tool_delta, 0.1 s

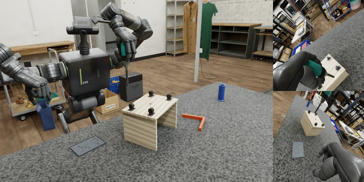R -392 319 768, 0 100 1, 100 -1 9, 21, tips 15 22 124, 15 72 125, 6 43 74, -10 40 66, -21 39 60. L -57 198 956, 0 100 1, -71 0 71, 29, tips 15 -23 124, 23 -67 125, 6 -67 125, -10 -43 56, -22 -42 51. Base. Camera 600, -2 35 94, 100 4 0

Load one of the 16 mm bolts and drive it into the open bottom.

R502503499500500500501t500500500i500500500m500500500r500500500l500500500 L496499499500500500485t503472492i498514496m500512496r500500500l501501500
